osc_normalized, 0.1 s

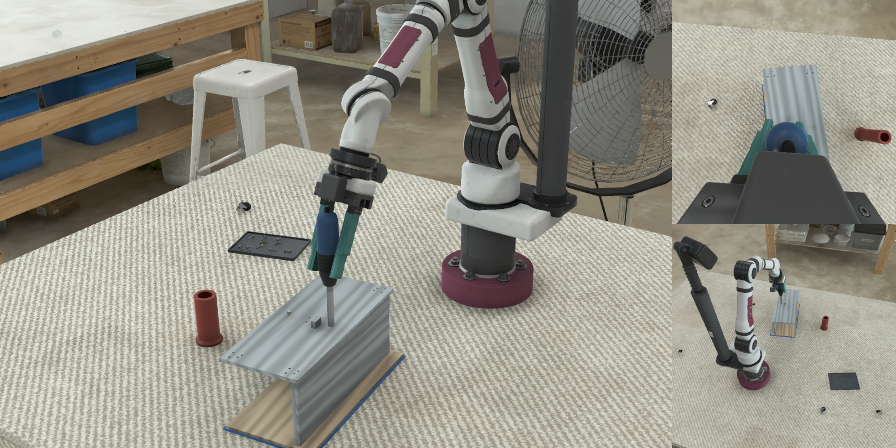R 457 -15 229, 42 -2 -91, -3 -100 1, 33. Camera 1475 824 887, -71 -57 -41, -61 79 -3

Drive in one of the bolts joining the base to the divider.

[-0.004, 0.005, -0.005, 0.000, 0.000, 0.000, 1.00]
